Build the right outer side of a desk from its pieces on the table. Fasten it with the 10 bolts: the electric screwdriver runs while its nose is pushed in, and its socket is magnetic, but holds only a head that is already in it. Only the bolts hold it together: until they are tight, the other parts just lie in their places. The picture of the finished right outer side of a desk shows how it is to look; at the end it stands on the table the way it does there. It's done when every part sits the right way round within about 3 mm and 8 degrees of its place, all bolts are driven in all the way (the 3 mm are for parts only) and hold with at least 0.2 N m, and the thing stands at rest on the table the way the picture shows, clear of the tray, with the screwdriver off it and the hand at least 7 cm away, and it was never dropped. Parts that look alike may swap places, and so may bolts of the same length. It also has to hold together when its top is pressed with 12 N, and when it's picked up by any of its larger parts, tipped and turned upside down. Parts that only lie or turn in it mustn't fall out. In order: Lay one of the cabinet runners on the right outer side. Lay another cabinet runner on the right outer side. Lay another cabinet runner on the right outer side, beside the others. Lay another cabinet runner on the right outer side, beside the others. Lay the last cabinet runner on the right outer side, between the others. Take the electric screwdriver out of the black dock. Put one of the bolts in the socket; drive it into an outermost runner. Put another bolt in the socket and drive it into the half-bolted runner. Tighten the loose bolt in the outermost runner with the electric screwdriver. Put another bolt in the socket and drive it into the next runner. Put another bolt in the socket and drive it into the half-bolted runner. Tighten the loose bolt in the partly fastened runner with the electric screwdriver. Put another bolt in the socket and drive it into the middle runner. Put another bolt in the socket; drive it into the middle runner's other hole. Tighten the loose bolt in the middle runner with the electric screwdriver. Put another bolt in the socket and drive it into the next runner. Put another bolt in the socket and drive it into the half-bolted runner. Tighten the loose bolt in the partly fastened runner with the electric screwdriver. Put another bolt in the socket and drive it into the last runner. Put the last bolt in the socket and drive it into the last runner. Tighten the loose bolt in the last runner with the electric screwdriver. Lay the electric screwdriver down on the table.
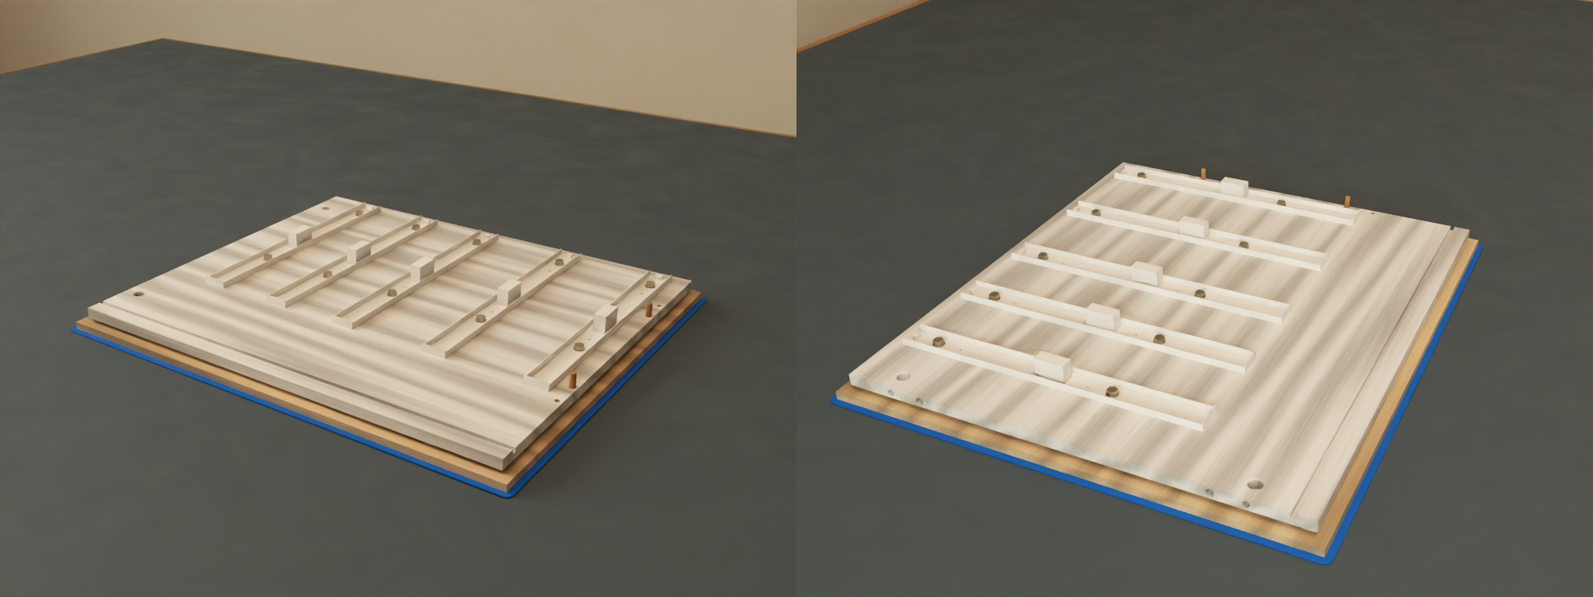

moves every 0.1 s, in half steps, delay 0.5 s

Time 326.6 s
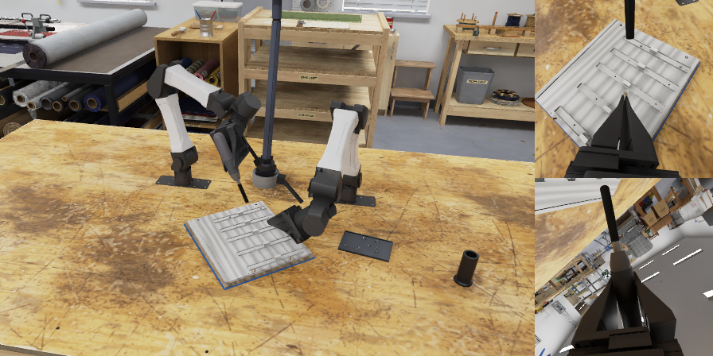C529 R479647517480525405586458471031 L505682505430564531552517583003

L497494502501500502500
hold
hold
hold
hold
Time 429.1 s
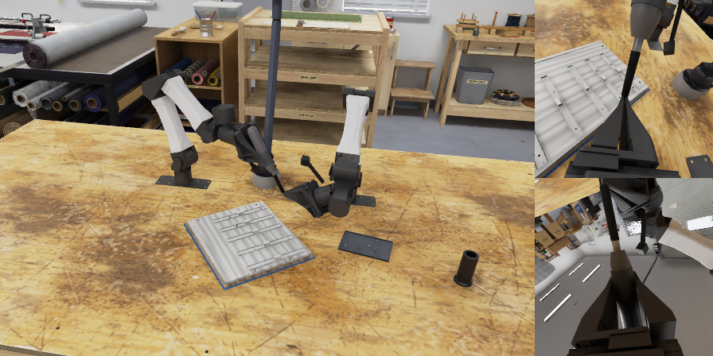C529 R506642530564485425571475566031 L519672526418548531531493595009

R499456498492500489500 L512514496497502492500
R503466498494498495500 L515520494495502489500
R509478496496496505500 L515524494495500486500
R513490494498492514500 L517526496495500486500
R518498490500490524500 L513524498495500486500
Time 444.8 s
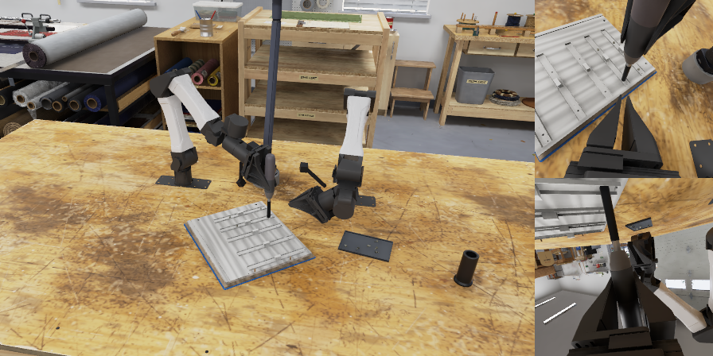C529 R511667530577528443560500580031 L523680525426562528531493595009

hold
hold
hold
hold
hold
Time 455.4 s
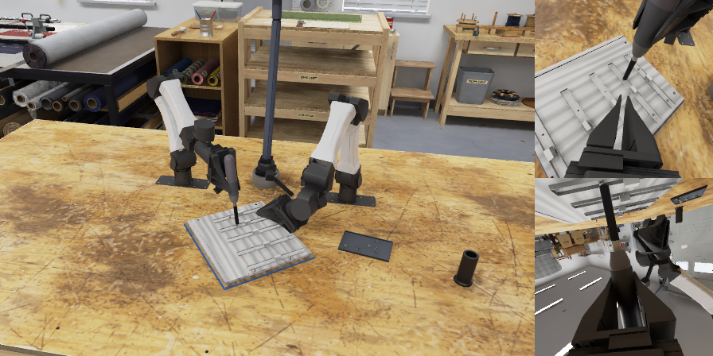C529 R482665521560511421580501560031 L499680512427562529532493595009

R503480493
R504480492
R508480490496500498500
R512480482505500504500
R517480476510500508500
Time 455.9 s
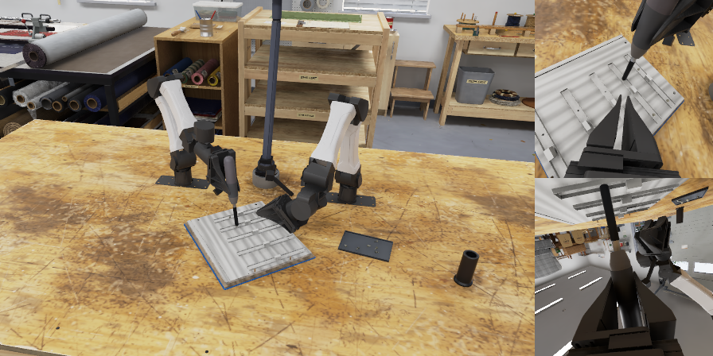C529 R482666521560511421580501561031 L499680512427562529532493595009

R519484472514498510500
R514486475510500508500
R511486485
R508486490497500500500
R504484492
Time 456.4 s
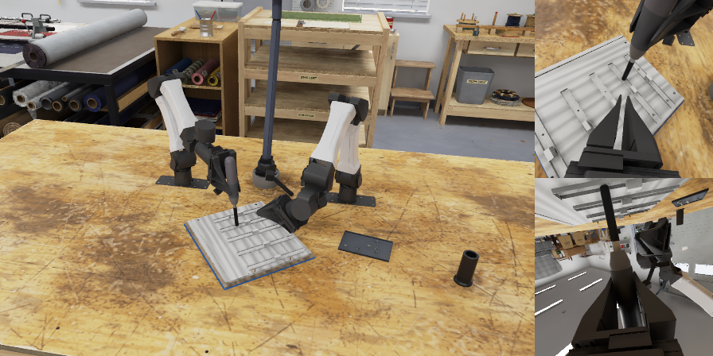C529 R483666520560515421580501561031 L499680512427562529532493595009

hold
hold
hold
hold
hold
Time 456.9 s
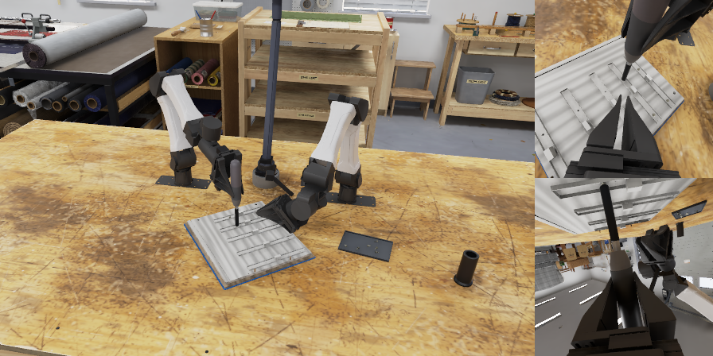C529 R485666517559527424579501561031 L499680512427562529532493595009

hold
hold
hold
hold
hold
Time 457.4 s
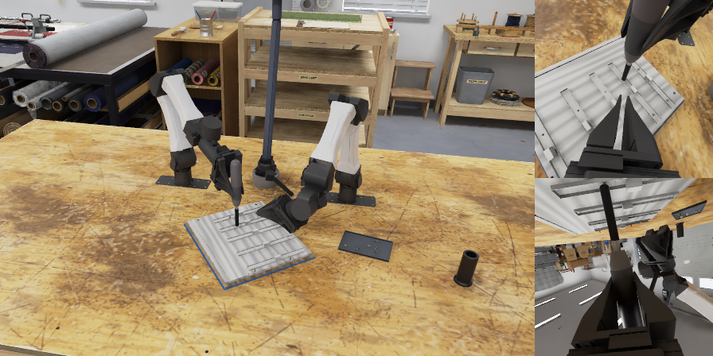C529 R485666517559528424579501561031 L499680512427562529532493595009

hold
hold
hold
hold
hold
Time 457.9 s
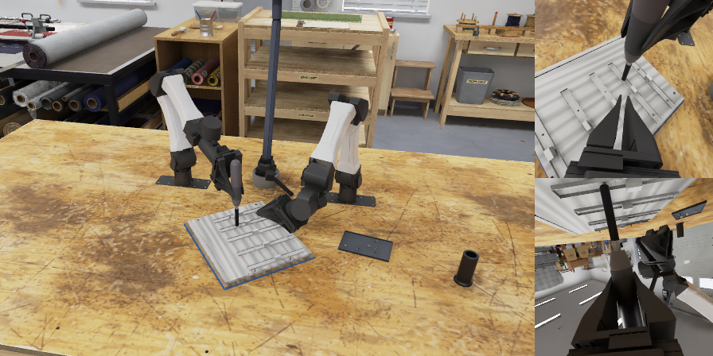C529 R485666517559528424579501561031 L499680512427562529532493595009

hold
hold
hold
hold
hold
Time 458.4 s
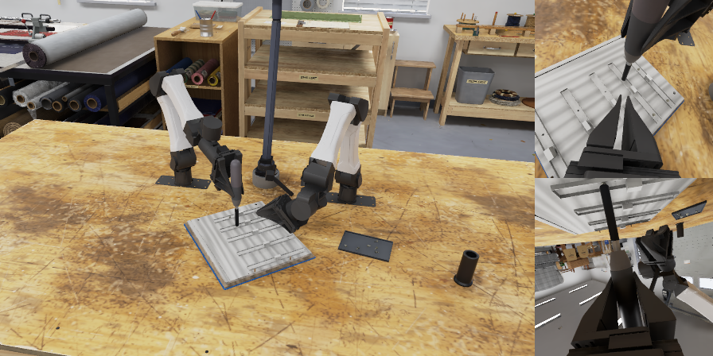C529 R485666517559528424579501561031 L499680512427562529532493595009

hold
hold
hold
hold
hold
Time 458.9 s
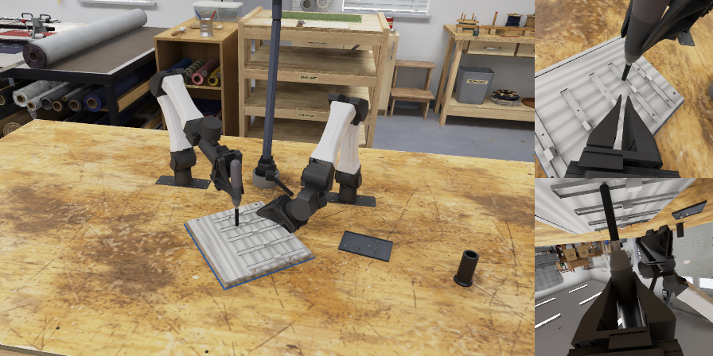C529 R485666517559528424579501561031 L499680512427562529532493595009

hold
hold
hold
hold
hold
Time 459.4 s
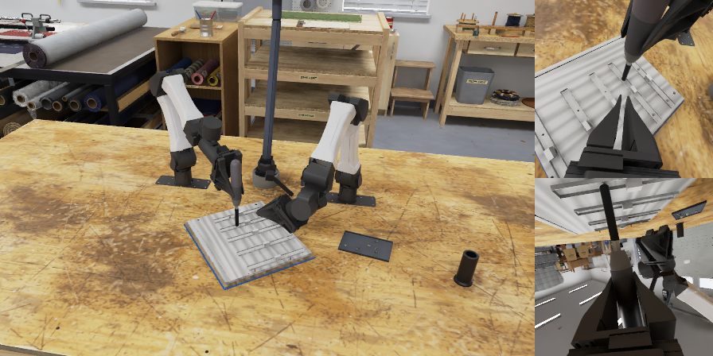C529 R485666517559528424579501561031 L499680512427562529532493595009

hold
R503484493494500495500
R499474498485500489500
R497464507476500483500
R492460513470500477500
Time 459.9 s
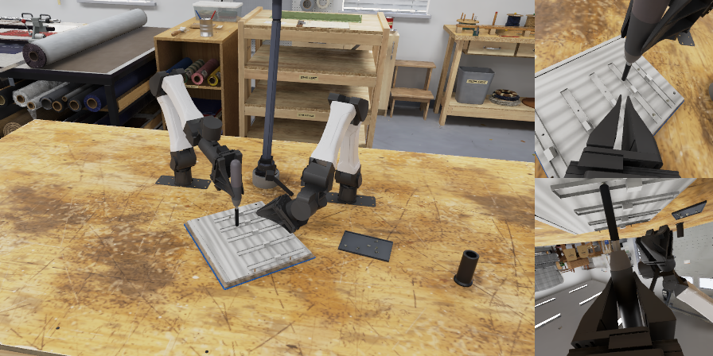C529 R485666517559528424579501561031 L499680512427562529532493595009

R489462515470502477500
R494472512
R497480502
R502480496490500492500
R505482494
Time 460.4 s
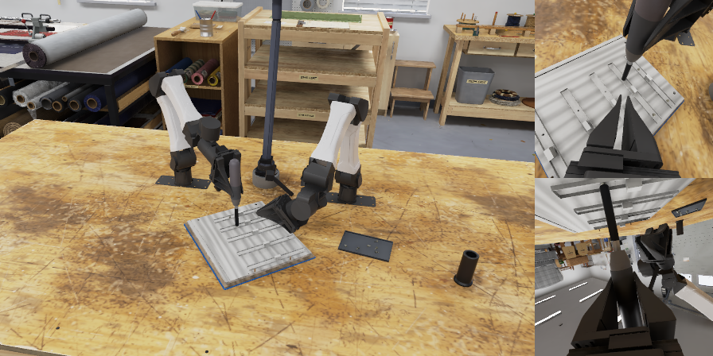C529 R484666518559523423579501561031 L499680512427562529532493595009

R504482492
R503484493494500495500
R505482494
R507480493
R511478485500500500500
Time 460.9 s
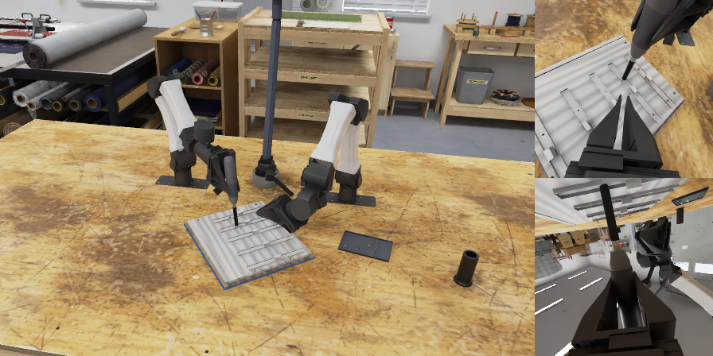C529 R482666521560512421580501560031 L499680512427562529532493595009

R515478480506498505500
R518480473513498508500
R521482473514500510500
R515482480508500504500
R507480485500500500500
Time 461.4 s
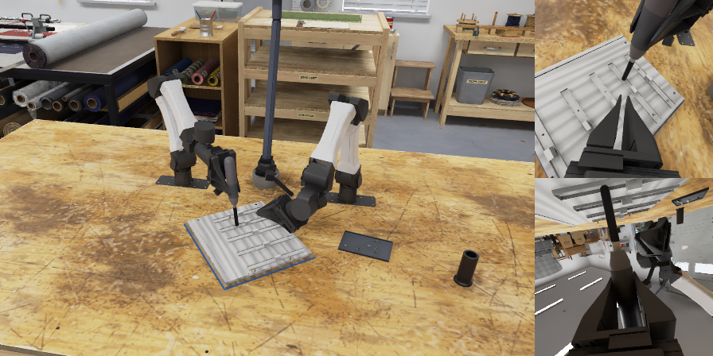C529 R482666520560512421580501560031 L499680512427562529532493595009

R506480491
hold
hold
hold
hold
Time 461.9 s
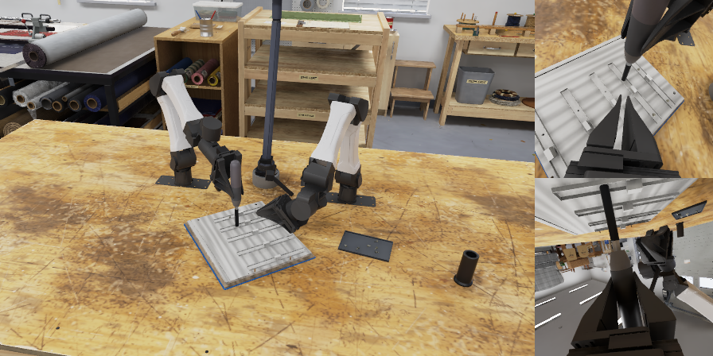C529 R485667516558528424579500561031 L499680512427562529532493595009

hold
hold
hold
hold
hold
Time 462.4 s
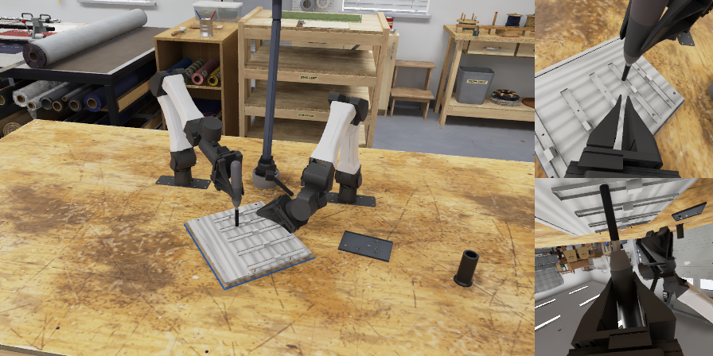C529 R485667516558529424579500561031 L499680512427562529532493595009

hold
hold
hold
hold
hold
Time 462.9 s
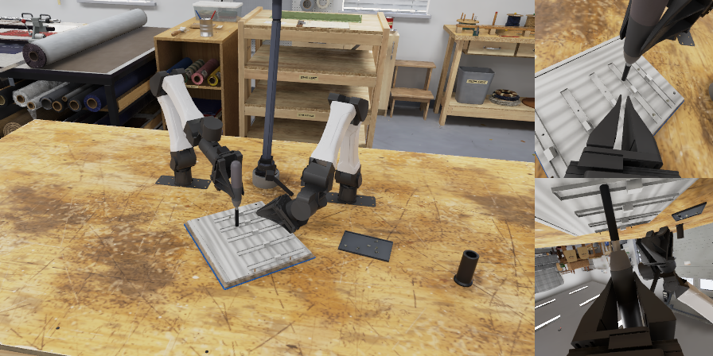C529 R485667516558529424579500561031 L499680512427562529532493595009

hold
hold
hold
hold
hold
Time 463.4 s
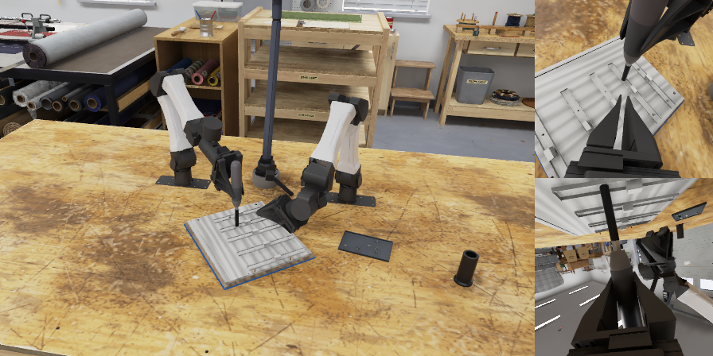C529 R485667516558529424579500561031 L499680512427562529532493595009

hold
hold
hold
hold
hold
